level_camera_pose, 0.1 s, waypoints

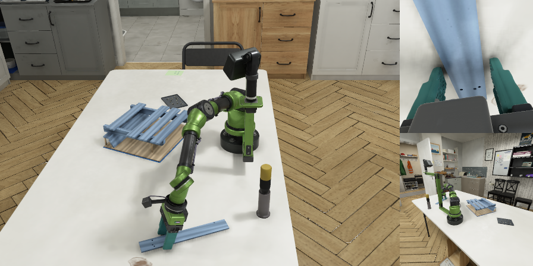R -143 954 924, -29 95 -10, 32 0 -95, 58. Camera 971, -2 52 85, 100 3 0
R464739481471595490532500405058

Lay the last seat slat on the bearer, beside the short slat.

R464739481471595491531500405018
